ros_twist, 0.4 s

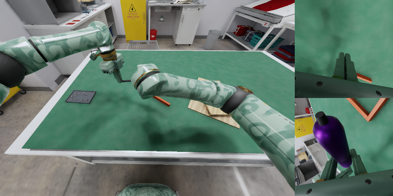R 573 21 163, 79 12 -60, -59 -10 -80, 31. L 627 149 117, -6 -15 -99, 91 -41 0, 2. Base. Head 0 50. Camera 214 0 457, 65 0 -76, 0 -100 0

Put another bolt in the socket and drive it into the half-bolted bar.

right_twist: {linear: {x: -0.009, y: 0.005, z: -0.003}, angular: {x: 0.00, y: 0.00, z: 0.00}}
right_gripper: {position: 0.000}
left_twist: {linear: {x: 0.000, y: 0.000, z: 0.000}, angular: {x: 0.00, y: 0.00, z: 0.00}}
left_gripper: {position: 0.000}
cmd_vel: {linear: {x: 0.000, y: 0.000}, angular: {z: 0.000}}
head: {pan: 0.00, tilt: 0.00}
